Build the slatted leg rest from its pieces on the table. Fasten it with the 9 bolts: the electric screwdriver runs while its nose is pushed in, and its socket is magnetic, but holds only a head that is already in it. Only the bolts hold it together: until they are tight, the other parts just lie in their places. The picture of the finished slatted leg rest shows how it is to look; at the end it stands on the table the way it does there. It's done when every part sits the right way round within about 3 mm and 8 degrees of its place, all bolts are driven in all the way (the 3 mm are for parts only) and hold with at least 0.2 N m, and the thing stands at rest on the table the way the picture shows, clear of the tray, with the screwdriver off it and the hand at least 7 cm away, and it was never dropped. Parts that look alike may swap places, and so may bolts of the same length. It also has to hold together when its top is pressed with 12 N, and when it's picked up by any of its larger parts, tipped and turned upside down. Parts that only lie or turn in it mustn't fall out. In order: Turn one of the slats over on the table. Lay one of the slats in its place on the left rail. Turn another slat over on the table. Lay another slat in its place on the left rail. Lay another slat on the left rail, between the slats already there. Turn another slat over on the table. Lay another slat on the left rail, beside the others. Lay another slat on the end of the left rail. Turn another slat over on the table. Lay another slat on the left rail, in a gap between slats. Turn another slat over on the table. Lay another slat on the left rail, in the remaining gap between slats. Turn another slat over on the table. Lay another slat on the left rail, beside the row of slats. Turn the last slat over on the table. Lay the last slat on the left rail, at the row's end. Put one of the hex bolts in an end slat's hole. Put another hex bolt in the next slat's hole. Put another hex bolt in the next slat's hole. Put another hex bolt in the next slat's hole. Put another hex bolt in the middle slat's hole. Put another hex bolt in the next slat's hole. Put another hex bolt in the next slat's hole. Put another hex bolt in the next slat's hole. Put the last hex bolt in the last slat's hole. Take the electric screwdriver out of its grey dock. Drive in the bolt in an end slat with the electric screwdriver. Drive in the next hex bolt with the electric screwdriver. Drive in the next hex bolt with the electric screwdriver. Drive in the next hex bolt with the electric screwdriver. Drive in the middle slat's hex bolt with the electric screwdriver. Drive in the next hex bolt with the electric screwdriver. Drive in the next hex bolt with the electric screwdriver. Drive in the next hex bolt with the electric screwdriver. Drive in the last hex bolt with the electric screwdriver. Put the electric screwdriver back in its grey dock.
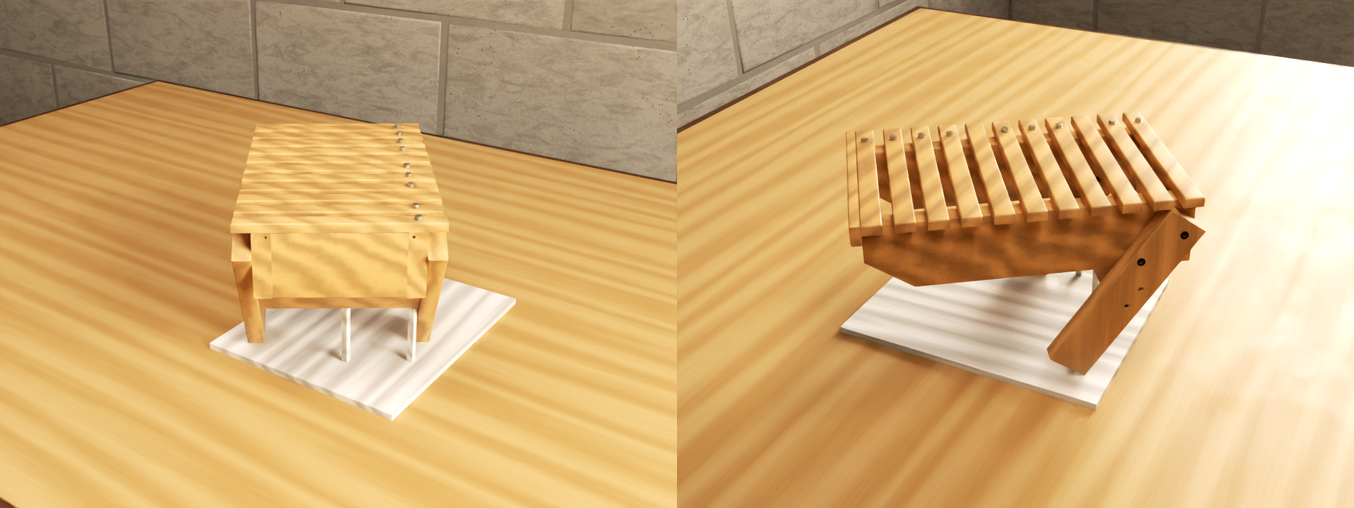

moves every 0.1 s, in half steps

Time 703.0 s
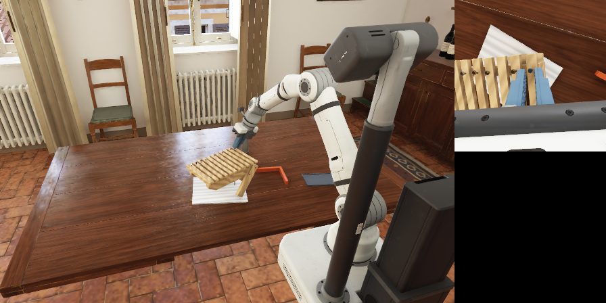C530 R509678560458590508573529562012e571577482

R516460491498502492500
R530450481497506483500
R543448469492510476500
R553452461490512469500
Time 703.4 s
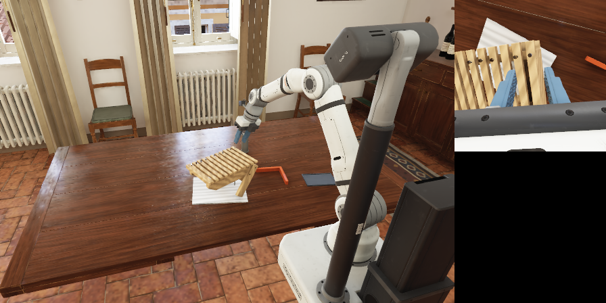C530 R515668556468594507578522558042e573572477

R557456459488510468500
R558460457490508469500
R551466464490506472500
R540470474491506477500
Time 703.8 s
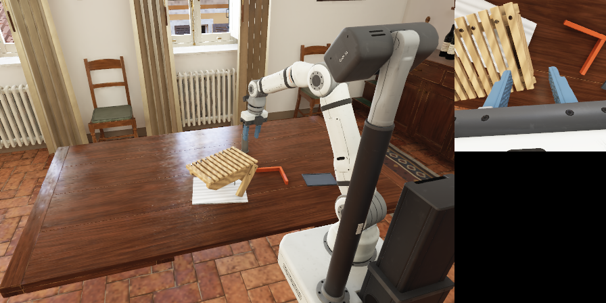C530 R527660548489599501585508551050e575568470

R526478484494504484500
R515486488497502491500
R507494493
R502498497498500499500
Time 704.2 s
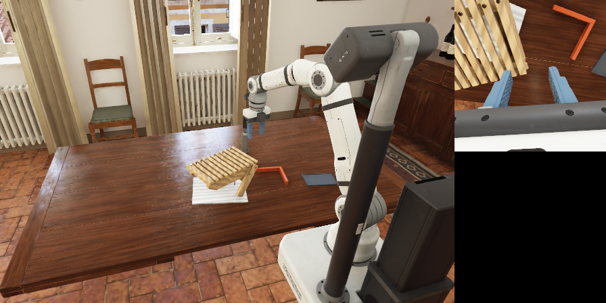C530 R531657545497600499587503550050e576567468

R501500498498500499500
hold
hold
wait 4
R500500500 B502500500
